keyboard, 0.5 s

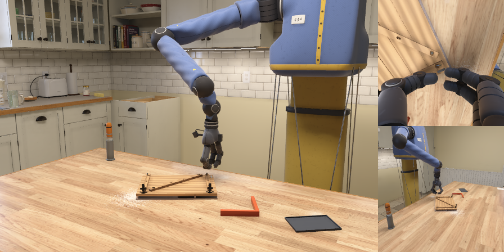R 94 457 1425, 0 100 0, 47 0 88, 12, tips 0 -18 159, 15 16 160, -15 17 160. Base. Camera 523, 0 19 98, 100 0 0

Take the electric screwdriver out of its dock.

> d2 r3 s1
